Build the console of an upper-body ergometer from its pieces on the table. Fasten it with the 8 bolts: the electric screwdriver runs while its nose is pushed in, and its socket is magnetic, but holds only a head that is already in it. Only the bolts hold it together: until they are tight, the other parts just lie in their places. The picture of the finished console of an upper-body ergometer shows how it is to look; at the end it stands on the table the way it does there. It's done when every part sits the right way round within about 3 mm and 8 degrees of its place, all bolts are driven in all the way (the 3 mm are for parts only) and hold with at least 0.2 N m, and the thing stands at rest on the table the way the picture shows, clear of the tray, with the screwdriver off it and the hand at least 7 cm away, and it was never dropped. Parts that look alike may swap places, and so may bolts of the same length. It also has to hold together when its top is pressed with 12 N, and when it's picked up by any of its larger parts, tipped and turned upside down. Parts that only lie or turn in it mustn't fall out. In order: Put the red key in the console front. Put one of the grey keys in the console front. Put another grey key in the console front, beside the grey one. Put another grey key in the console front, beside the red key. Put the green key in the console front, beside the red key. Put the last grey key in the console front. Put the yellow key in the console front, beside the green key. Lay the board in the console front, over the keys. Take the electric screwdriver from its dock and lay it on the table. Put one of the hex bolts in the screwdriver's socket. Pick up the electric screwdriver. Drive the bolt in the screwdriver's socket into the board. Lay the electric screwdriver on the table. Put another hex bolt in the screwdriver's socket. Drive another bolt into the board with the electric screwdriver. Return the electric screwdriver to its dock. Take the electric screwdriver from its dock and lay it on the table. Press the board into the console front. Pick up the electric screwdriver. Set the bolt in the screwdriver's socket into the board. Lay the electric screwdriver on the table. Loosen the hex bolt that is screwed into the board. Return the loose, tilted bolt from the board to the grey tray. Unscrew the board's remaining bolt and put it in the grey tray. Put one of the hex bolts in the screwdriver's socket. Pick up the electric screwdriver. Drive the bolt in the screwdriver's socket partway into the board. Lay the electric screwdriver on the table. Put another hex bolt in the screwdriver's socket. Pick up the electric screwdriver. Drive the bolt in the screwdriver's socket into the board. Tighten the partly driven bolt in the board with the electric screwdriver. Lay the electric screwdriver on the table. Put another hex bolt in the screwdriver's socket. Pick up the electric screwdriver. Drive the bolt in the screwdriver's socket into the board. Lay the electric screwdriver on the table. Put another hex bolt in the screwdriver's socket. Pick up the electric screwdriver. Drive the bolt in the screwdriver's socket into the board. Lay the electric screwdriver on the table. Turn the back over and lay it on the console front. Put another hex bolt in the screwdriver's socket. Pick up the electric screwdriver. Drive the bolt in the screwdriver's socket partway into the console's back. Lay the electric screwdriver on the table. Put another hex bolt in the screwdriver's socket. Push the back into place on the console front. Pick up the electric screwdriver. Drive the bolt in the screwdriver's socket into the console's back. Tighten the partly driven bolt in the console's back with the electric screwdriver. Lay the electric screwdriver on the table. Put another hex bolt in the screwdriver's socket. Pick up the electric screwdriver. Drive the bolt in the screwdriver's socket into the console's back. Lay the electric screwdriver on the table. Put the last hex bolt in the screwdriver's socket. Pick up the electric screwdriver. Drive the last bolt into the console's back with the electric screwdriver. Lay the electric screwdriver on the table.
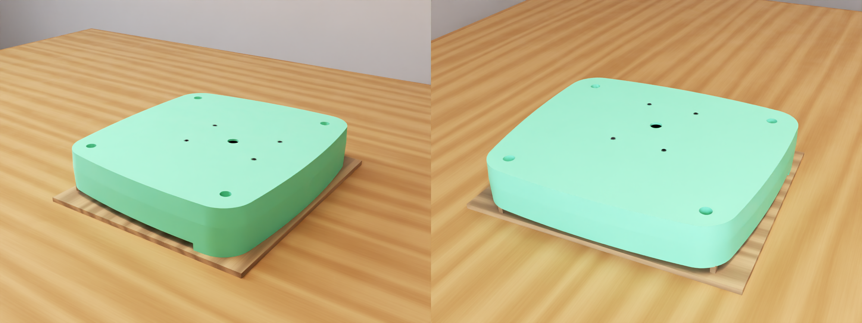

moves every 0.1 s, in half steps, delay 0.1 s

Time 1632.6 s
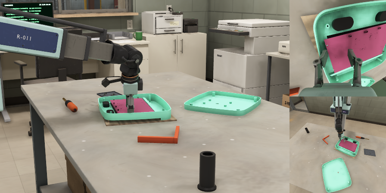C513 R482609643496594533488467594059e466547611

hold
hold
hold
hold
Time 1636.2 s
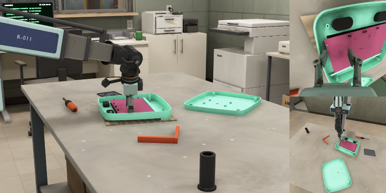C513 R482609643495593536488464593059e466547609

R500500500505500502500
R500500500507500502500
R500498500509500501500
hold
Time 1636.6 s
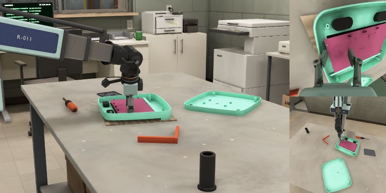C513 R482609643495593537488463592059e466547609

R500498500507500502500
hold
hold
hold
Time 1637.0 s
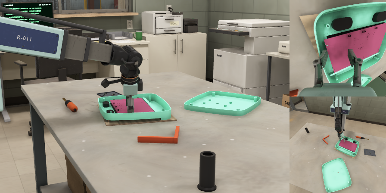C513 R482609643496592538488461591059e466547608

hold
hold
hold
hold
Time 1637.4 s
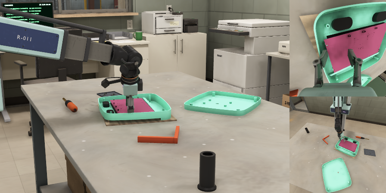C513 R482609643496592539488461591059e466547608

hold
hold
hold
hold
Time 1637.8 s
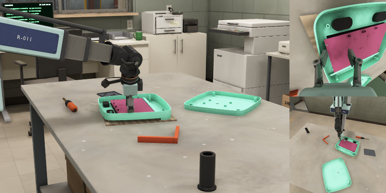C513 R482609643496592539488461591060e466547608

hold
hold
hold
hold
